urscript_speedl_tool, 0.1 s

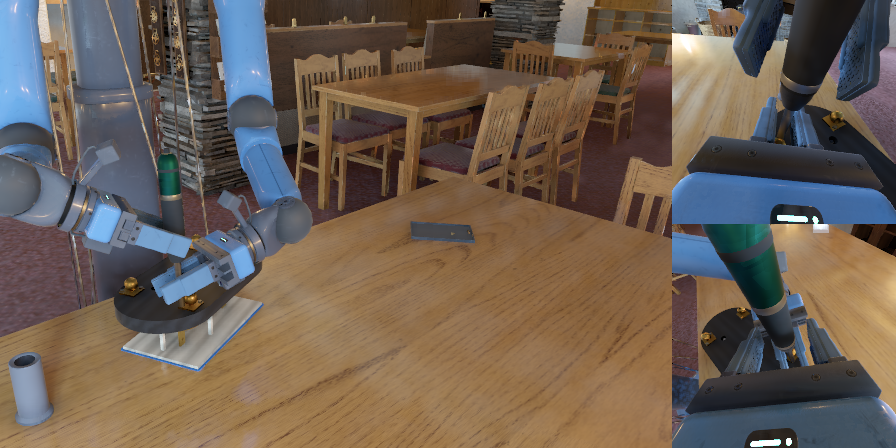R -222 361 802, 80 46 38, 46 -8 -88, 62. L -233 434 784, -76 27 -59, -59 9 80, 23. Base. Camera 573, 1 38 92, 100 -3 0

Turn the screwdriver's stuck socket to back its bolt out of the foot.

speedl(in_tool([0.000, 0.000, 0.000, 0.00, 0.00, 0.00]), a=5) # right
rq_move(88) # right
speedl(in_tool([0.003, 0.013, 0.001, -0.57, -0.02, 0.20]), a=5) # left
rq_move(193) # left
set_base([0.000, 0.000, 0.00])
